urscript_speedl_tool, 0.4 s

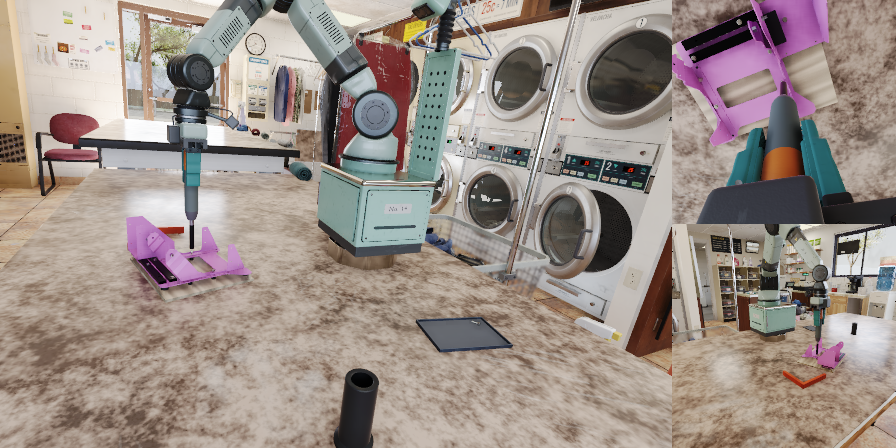R -310 169 820, -1 100 -1, -53 0 85, 30. Camera 371, 3 28 96, 99 -10 0

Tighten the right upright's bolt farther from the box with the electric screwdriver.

speedl(in_tool([-0.001, 0.000, 0.011, 0.00, 0.00, 0.00]), a=5)
rq_move(255)
